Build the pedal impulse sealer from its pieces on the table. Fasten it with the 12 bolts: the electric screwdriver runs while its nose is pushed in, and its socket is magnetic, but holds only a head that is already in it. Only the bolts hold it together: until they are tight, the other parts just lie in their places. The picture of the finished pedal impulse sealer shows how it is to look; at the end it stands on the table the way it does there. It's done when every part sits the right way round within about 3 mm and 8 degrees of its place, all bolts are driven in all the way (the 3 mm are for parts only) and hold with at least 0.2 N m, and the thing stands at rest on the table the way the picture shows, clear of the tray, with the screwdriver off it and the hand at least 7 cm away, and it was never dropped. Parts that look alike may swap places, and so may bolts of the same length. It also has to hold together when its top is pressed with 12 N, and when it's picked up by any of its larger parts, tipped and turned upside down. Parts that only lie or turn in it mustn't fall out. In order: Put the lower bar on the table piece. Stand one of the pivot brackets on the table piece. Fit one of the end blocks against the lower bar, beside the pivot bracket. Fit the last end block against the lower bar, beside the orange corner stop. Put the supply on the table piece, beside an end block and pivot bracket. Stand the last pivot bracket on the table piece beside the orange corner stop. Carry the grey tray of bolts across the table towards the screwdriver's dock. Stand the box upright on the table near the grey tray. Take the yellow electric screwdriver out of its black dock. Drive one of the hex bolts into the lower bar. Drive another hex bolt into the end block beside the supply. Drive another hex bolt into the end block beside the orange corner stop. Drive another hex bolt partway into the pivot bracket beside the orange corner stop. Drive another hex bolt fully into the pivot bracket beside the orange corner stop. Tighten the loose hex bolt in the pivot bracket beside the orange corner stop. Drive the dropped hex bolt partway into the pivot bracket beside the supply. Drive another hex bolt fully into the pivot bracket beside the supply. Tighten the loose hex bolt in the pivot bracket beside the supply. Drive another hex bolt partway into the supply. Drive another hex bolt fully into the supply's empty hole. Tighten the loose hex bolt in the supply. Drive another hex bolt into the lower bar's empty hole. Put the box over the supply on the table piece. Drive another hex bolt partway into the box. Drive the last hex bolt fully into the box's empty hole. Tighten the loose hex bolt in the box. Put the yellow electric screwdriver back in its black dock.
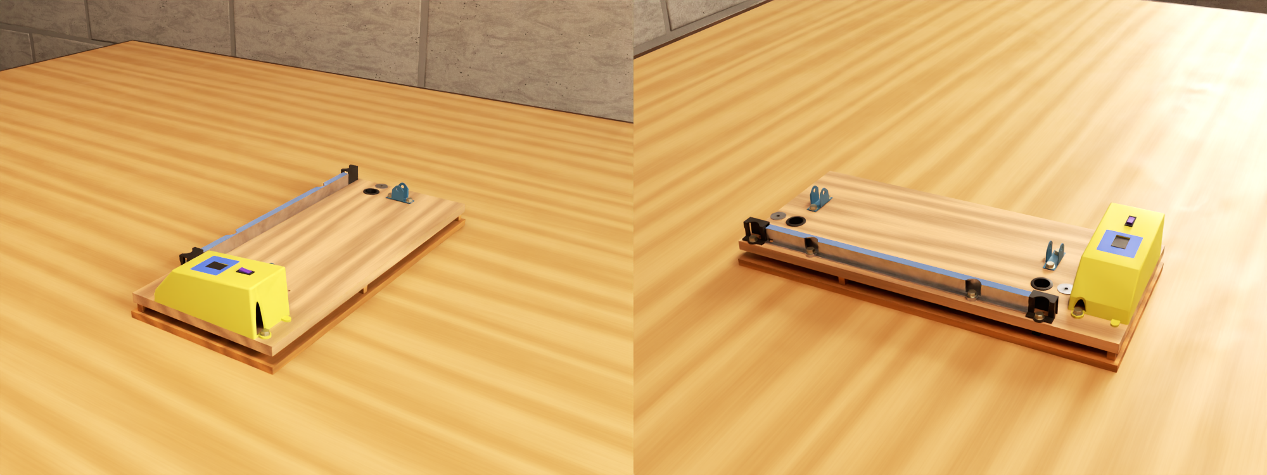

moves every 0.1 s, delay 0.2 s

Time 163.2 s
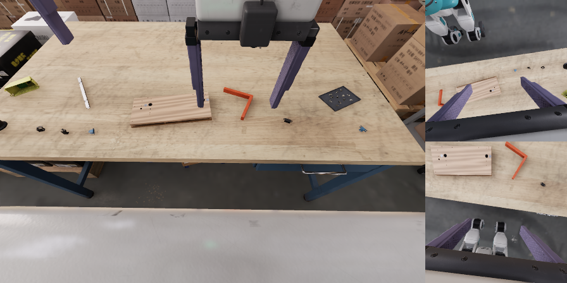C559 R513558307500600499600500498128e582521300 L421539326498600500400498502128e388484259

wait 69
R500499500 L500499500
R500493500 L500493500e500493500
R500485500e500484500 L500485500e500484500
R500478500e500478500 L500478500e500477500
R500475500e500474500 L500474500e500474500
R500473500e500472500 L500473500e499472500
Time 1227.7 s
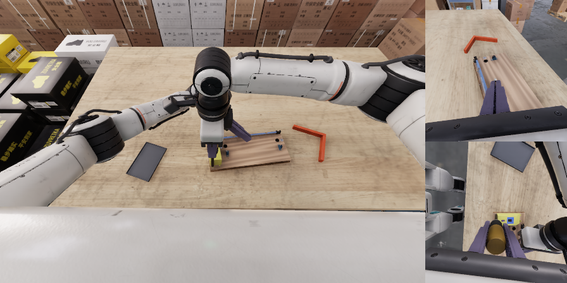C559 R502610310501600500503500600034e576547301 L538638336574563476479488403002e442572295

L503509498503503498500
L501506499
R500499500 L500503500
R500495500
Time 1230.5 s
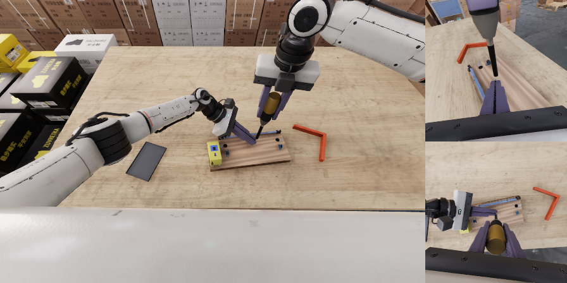C559 R543597332500600500597500474034e604540290 L541639333575561475469499405002e445573294

hold
hold
hold
hold
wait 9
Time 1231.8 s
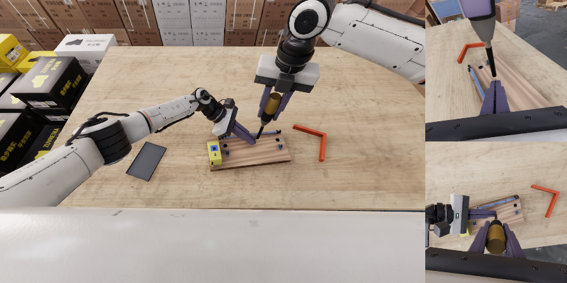C559 R543598332500600500596500471034e605541290 L541639333575561475469499405002e446573294

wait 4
R500501500
R500503500
R500505500
R500506500
R500506500
R499504500
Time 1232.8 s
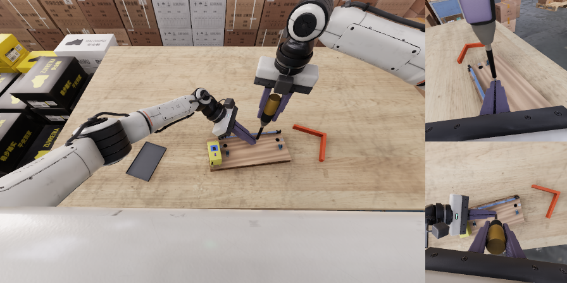C559 R543599332500600500596500471034e605541290 L541639333575561475469499405002e446573294

R499502500
L500499500
hold
hold
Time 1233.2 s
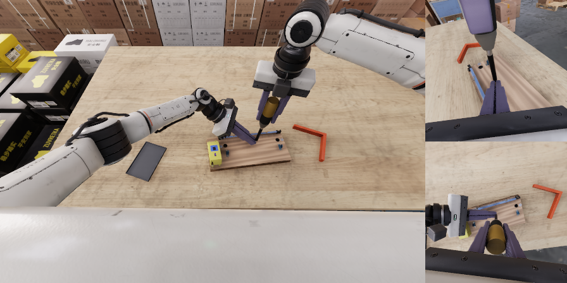C559 R543602332500600500596500471034e605542290 L541639333575561475469499405002e446573294

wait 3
R500500500500496500500
R500500500500486500500
R500500499500477500500
R500500499500474500500
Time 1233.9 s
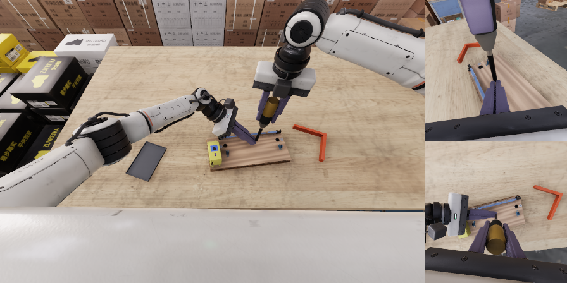C559 R543602332500600500597500476034e605542290 L541639334575561475469499405002e446573294

R500499500500474500500
R500499500500474500500
R499499500500478500500 L499500500500500500490
R500499500500488500500
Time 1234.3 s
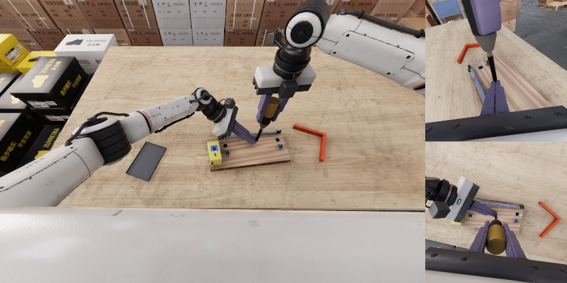C559 R543602332500600500599500516034e605542290 L541639334575561475469499405000e445573294

R500499500500497500500
hold
hold
L500500500500500500504
hold
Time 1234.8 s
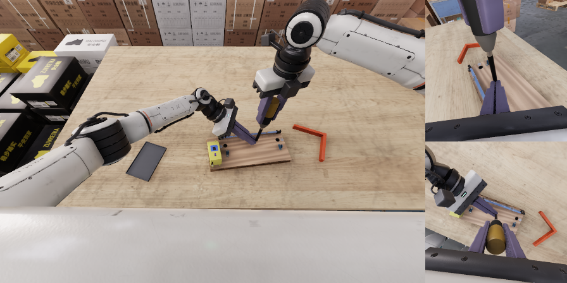C559 R543602332500600500595500531034e605542289 L541639333575561475469499405002e445573294

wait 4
R500499500500508500500
R500499500500519500500
R500499500500524500500
R500499500500524500500
